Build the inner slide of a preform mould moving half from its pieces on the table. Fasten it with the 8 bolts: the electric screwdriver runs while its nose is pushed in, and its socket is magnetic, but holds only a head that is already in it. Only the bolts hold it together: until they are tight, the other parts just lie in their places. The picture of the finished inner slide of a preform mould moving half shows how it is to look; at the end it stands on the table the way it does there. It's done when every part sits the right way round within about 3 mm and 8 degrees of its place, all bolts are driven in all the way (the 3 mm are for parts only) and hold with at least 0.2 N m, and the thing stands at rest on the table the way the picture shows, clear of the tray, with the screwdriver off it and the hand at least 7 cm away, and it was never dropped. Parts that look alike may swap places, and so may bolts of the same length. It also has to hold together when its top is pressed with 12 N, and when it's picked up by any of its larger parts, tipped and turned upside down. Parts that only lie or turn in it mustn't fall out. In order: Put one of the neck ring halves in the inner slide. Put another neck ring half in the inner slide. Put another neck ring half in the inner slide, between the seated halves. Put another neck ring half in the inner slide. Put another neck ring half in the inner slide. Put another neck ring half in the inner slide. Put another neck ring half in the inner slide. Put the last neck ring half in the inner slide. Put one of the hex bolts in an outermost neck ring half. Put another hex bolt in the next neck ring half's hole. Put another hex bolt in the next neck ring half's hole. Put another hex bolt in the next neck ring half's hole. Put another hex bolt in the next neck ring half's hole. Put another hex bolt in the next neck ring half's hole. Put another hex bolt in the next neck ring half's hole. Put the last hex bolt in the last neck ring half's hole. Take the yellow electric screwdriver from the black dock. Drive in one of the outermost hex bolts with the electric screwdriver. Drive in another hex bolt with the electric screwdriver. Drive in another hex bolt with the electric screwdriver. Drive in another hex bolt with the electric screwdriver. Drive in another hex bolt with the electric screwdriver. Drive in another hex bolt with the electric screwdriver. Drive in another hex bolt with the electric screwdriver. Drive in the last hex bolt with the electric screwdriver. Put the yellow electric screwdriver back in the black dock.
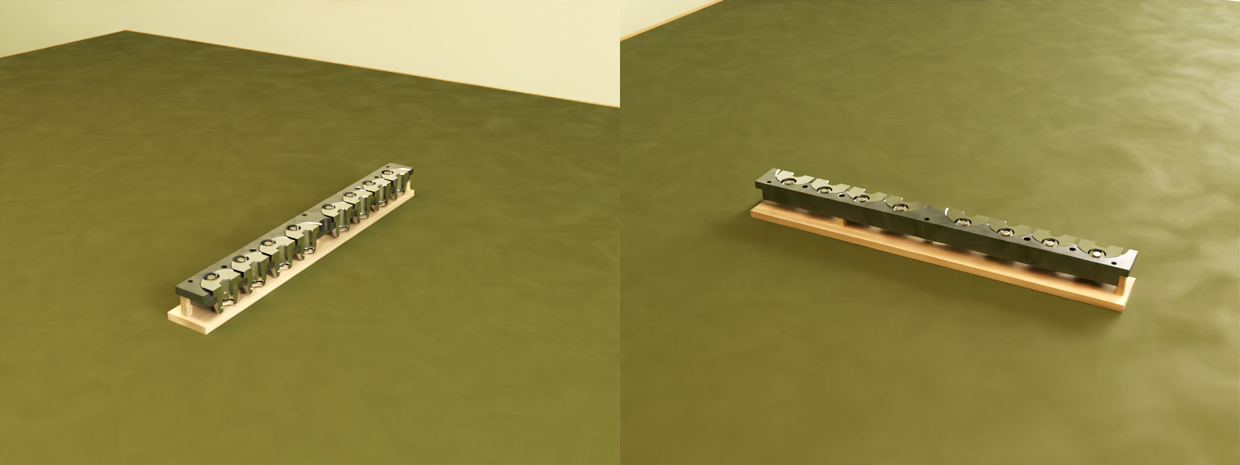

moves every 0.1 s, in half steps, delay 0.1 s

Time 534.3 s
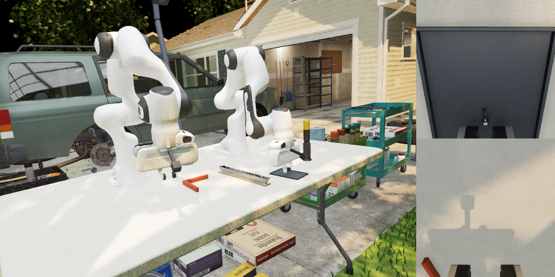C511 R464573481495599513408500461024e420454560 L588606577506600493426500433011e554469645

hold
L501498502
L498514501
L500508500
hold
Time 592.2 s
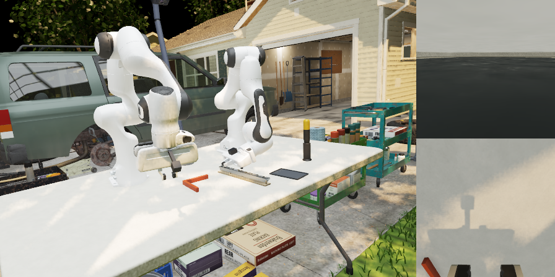C511 R464573481495599513408500461024e420454560 L514600602412529463539500408007e554468646

L514454495500506493500
L526446492500512486500
L543450485499520474500
L558460481498530462500
L575470474496534456500
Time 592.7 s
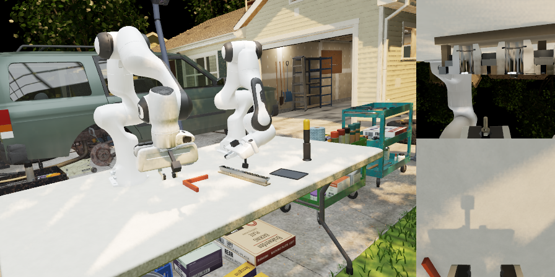C511 R464573481495599513408500461024e420454560 L519590601413538470531496405007e552459658

L584480470494536453500
L590488468493536451500
L596494467493536451500
L601500466491536452500
L600504464489536454500
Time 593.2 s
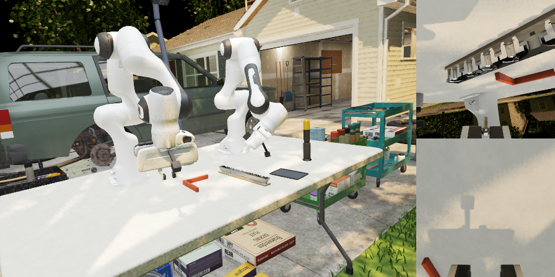C511 R464573481495599513408500461024e420454560 L541585594429570493496485401007e551454665

L600508464488536452500
L597512464488536452500
L594518466487534453500
L589524470487534453500
L581526473487536453500e488516472
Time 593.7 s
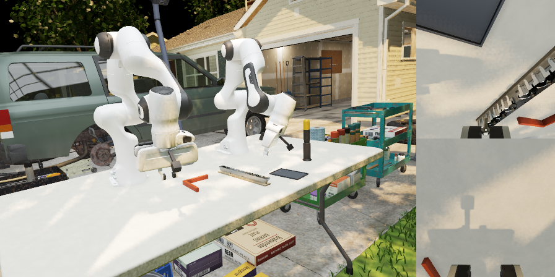C511 R464573481495599512408500461024e420454560 L566587585463593502458485410007e552457661

L572530474485536454500
L562534476486532459500
L551542482487526465500
L535548487490520475500
L524550493493514483500
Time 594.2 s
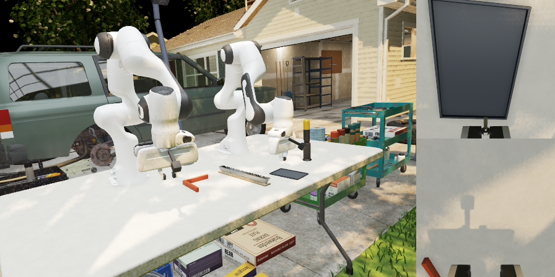C511 R464573481495599512408500461024e420454560 L584595578498600497430496428007e550462653

L512542496
L504532499
L503518500
hold
hold
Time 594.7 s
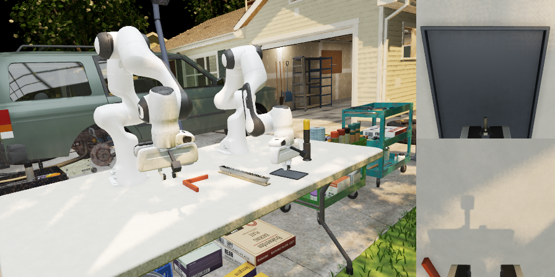C511 R464573481495599512408500461024e420454560 L588604577505600494426499433007e551468646

hold
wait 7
L500504500
L500508500
L500514500
L500518497
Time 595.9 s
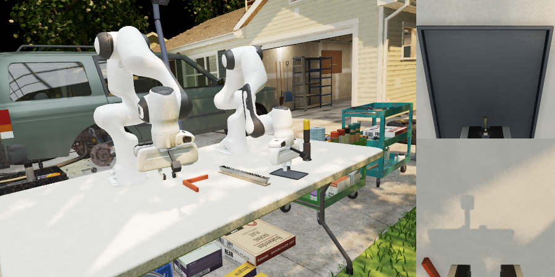C511 R464573481495599513408500461024e420454560 L588605577505600493426499433007e551469646

L500518500
L500512500
L500506500
L500504500
hold
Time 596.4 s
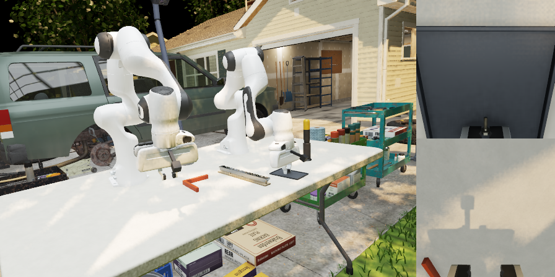C511 R464573481495599512408500461024e420454560 L588609577505600493426499433007e552471643

L500502500500500500505
hold
L500500500
hold
hold
hold
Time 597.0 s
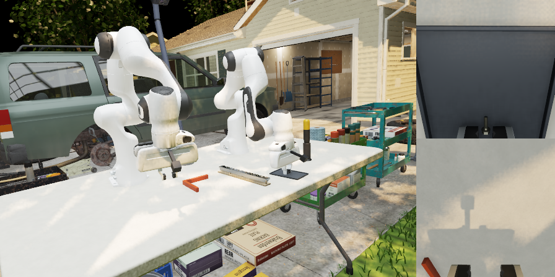C511 R464573481495599513408500461024e420454560 L588609577505600493426499433012e552471643

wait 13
L500494500
L500482500
L500468500
L500456500
L500466500
L500490500
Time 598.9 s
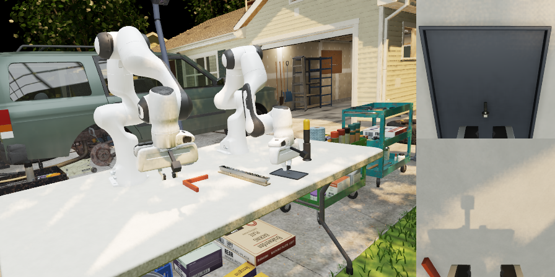C511 R464573481495599513408500461024e420454560 L588603577505600493426499433012e551467647

L498510501
L500510500
hold
hold
hold
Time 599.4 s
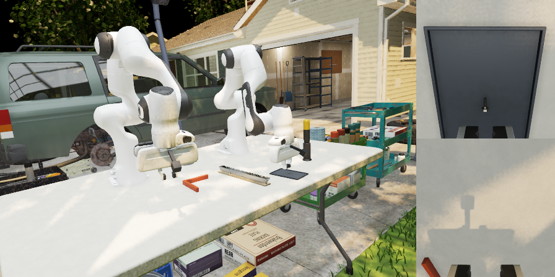C511 R464573481495599513408500461024e420454560 L588603577505600493426499433012e550467647

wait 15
L500502500500502500500
L500510500500504500500
L498518501500506500500
L500522503500508500500
L501522502
L501518502
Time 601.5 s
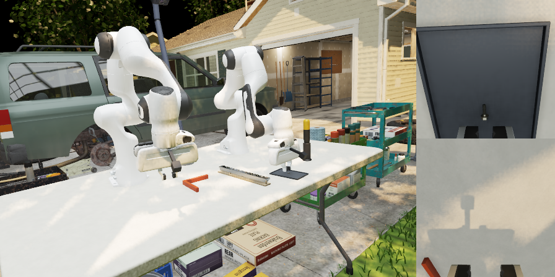C511 R464573481495599512408500461024e420454560 L588606577505600493423500436012e552469646

L499514498
L500510500
hold
hold
hold
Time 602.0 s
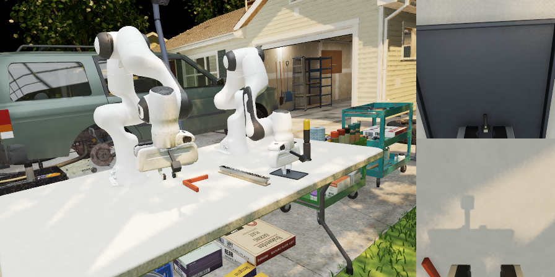C511 R464573481495599513408500461024e420454560 L587609578505600493423499436012e552471644

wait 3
L500500500500502500500
hold
L500500500500500500497
hold
hold
L500500500500500500497
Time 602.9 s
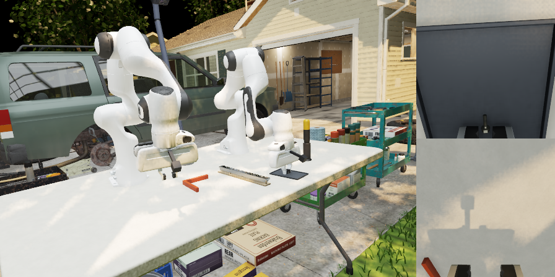C511 R464573481495599513408500461024e420454560 L587609578505600493422499437007e553471644

hold
hold
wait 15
L500494500
L500480500
L500464503501498502500
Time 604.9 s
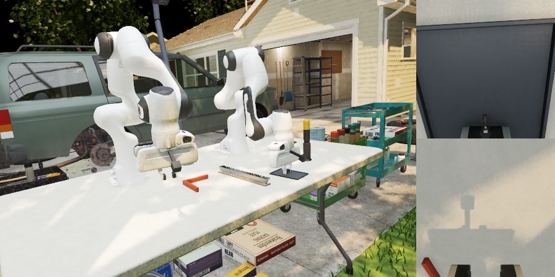C511 R464573481495599513408500461024e420454560 L587608578505600493422499437006e552471644

L494452509503494505500
L482452520508486511500
L469458532515476521500
L458470542521470529500
L447478547521466534500
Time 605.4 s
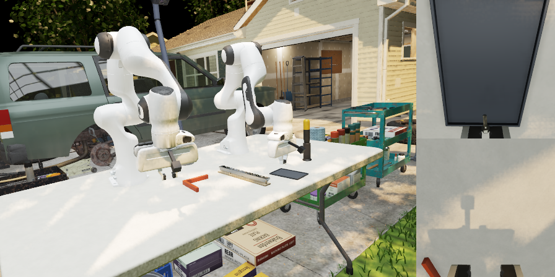C511 R464573481495599513408500461024e420454560 L583597583495600500432496427006e551463652

L436484548522464538500
L427484549520464539500
L420484549520464542500
L413484547518464543500
L408484543515464543500
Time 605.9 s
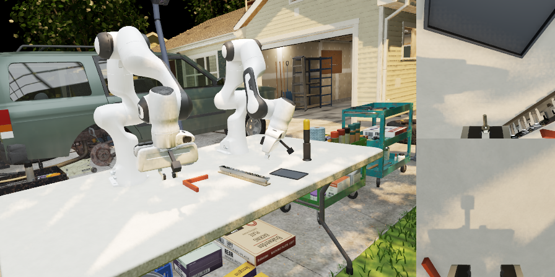C511 R464573481495599513408500461024e420454560 L565593595460591509461492408006e552457660

L404484538512464545500
L406484534509464545500
L407486528509464545500
L411486523507464544500
L418488519505464545500
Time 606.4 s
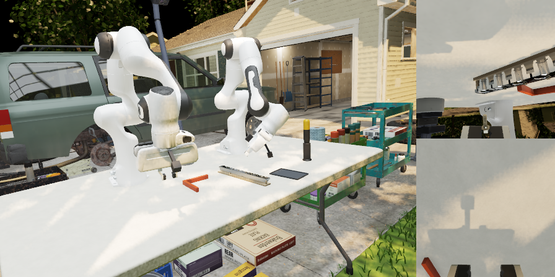C511 R464573481495599513408500461024e420454560 L540589604427569498496493400006e552454665

L428490509502464545500
L438496502499464544500
L450502498499464540500e505518469
L462510498497468534500
L474522494497476524500
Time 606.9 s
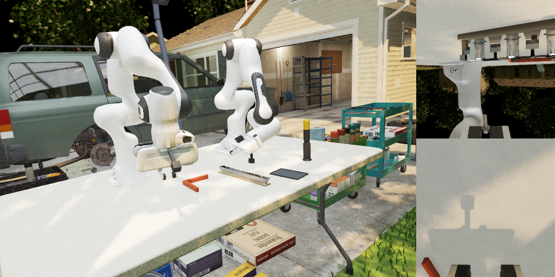C511 R464573481495599512408500461024e420454560 L524587605412539472529498404006e553456662

L485536496499486516500
L492538499499492508500
L498532501
L500520500
hold
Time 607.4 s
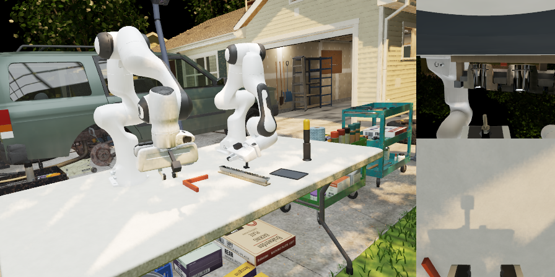C511 R464573481495599512408500461024e420454560 L521595604412529463539500408006e556464652

hold
hold
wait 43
L496500498
L489502495
L480502492
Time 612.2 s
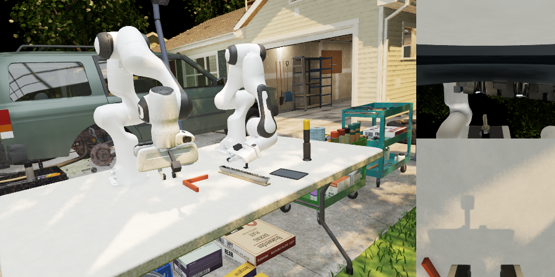C511 R464573481495599513408500461024e420454560 L520596604412529463539500408006e556464651

L473502490
L475506488
L481512491
L488514496
L494512499
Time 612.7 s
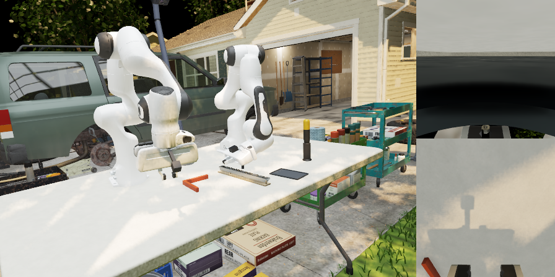C511 R464573481495599512408500461024e420454560 L515598602412529463539500408006e554466649

L500508500
hold
hold
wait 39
L498502501
hold
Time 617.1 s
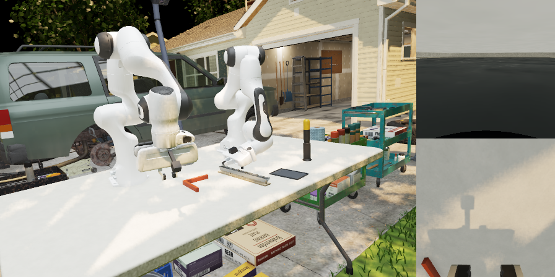C511 R464573481495599513408500461024e420454560 L514599602412529463539500408006e554467647

L500502500
hold
L500502500
L500504500
hold
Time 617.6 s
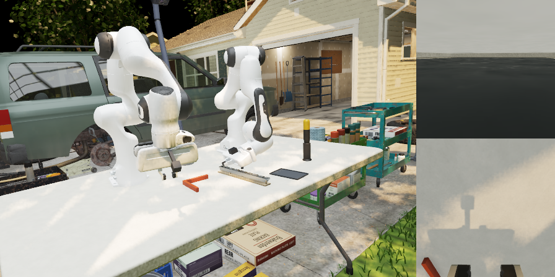C511 R464573481495599513408500461024e420454560 L514600602412529463539500408006e554468647

L500502500
L500502500
hold
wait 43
L499500498
hold
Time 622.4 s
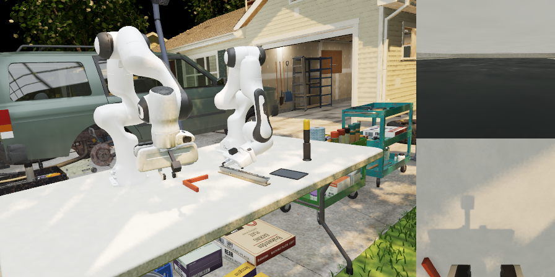C511 R464573481495599513408500461024e420454560 L514600602412529463539500408006e554468647

hold
hold
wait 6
L500500500500500500505
hold
hold
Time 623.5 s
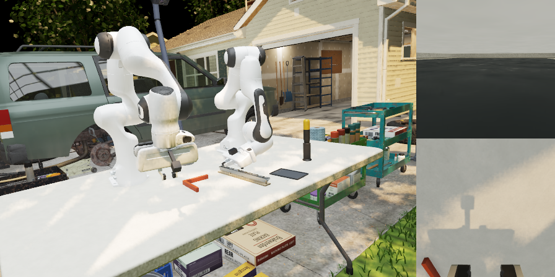C511 R464573481495599513408500461024e420454560 L514600602412529463539500408006e554468646

hold
hold
hold
hold
hold
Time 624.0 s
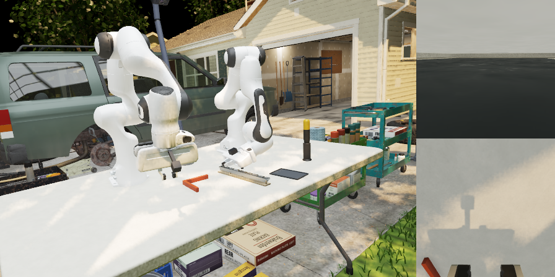C511 R464573481495599513408500461024e420454560 L514600602412529463539500408011e554468647

hold
hold
hold
hold
hold
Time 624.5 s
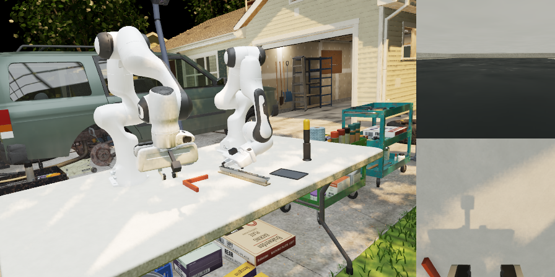C511 R464573481495599513408500461024e420454560 L514600602412529463539500408011e554468647

hold
hold
hold
hold
hold
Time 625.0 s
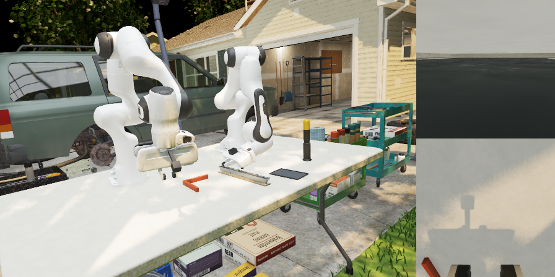C511 R464573481495599513408500461024e420454560 L514600602412529463539500408011e554468647

hold
hold
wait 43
L500490500
L500476500500500500540
L511456502504500495540
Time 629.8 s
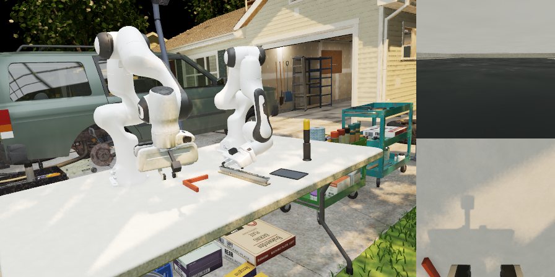C511 R464573481495599513408500461024e420454560 L514599602412529463539500408011e554468647

L526440506508500487540
L549430510513498474500
L568430516521498463500
L581434519523498457500
L591438522525498456500
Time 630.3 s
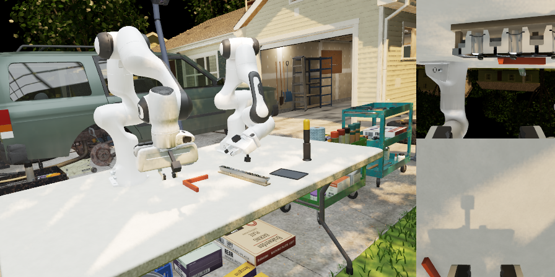C511 R464573481495599513408501461024e420454560 L524584604419547465540502408055e549453669

L597442523522496458500
L599446523520496459500
L599450523518496463500
L600450520517496466500
L601452522517496469500
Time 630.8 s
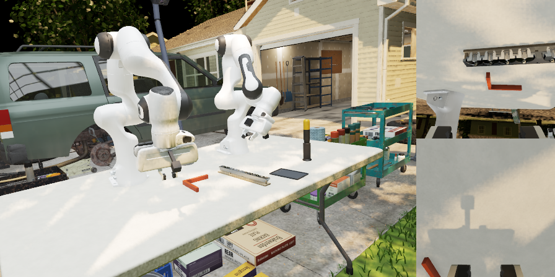C511 R464573481495599513408500461024e420454560 L548570610442578475545505411055e545445697

L602454524515496470500
L603456525515496472500
L605456524515496472500
L605458524515496472500
L605458524513494474500
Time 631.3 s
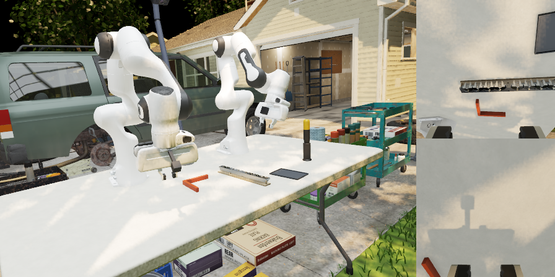C511 R464573481495599513408500461024e420454560 L575558616465592485550505413055e540445709

L604460527512494475500
L606462526511494478500
L607466527511494478500
L610472528511494478500
L610478528509492479500
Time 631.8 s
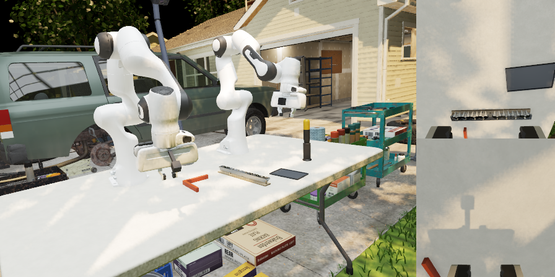C511 R464573481495599512408500461024e420454560 L602547623485599494555503417055e539445708

L610486528509490481500
L597502523507492485500
L576522518504494492500
L547532511
L522530507500498497500
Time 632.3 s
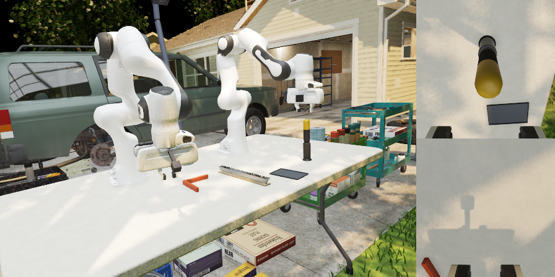C511 R464573481495599512408500461024e420454560 L627546629499600499561500420055e546445701

L504520499
hold
hold
hold
hold
hold
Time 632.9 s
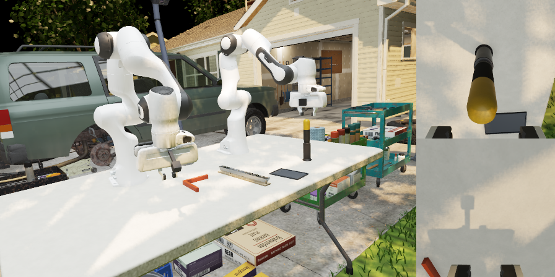C511 R464573481495599513408500461024e420454560 L630550630500600499561500421055e549445699

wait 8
L500502500
L497510500
L493522500
L493540500
L496550501
L498550501
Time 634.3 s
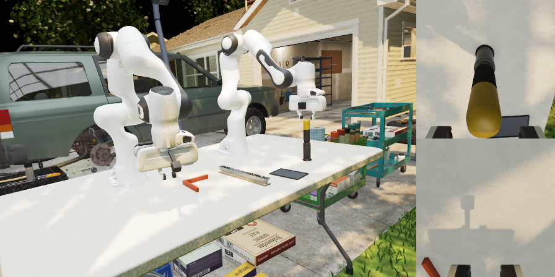C511 R464573481495599512408500461024e420454560 L629556630500600500561500421055e550445698

L498540501
L500528500
L500518500
L500510500
hold
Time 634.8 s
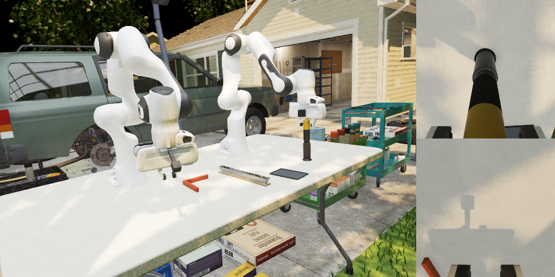C511 R464573481495599512408500461024e420454560 L629564630500600499561500421055e555446693

hold
L500500500500500500460
L500500500500500500460
L500500500500500500460
L500500500500500500460
L500500500500500500466
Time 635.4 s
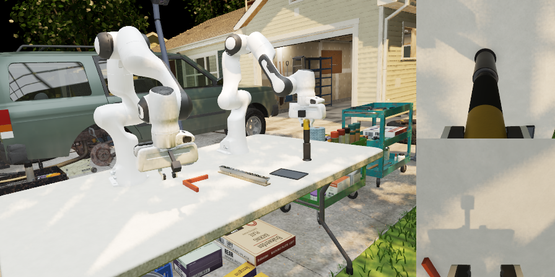C511 R464573481495599513408500461024e420454560 L629565630500600499561500421034e555446693

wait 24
L500498500
L500484500
L500464500
L500436500
L500416500
L502398499
